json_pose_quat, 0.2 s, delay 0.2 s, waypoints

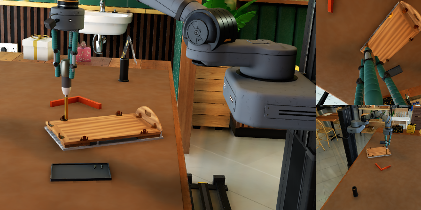R 615 -284 179, 1 -1 -100, -95 -32 -1, 37. Base. Camera 337 1227 528, -1 -96 -28, -100 -1 6
{"arm": {"position": [0.615, -0.284, 0.179], "rotation": [0.001, -0.812, 0.583, -0.008], "gripper": 0.037}, "base": [0.000, 0.000, 0.000]}

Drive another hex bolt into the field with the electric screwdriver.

{"arm": {"position": [0.613, -0.280, 0.172], "rotation": [0.002, -0.812, 0.583, -0.008], "gripper": 0.020}}
